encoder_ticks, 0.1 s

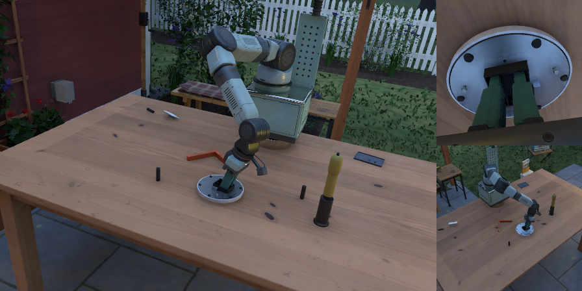R joints 25 76 51 95 94 -67 -15, 499 -20 36, 1 -31 -95, 99 -15 6, 15. Camera 1514 310 696, -84 -31 -44, -38 92 8
2332,2911,2625,3131,3120,1289,1874,15

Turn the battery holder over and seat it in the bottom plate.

2343,2924,2634,3115,3140,1294,1839,10
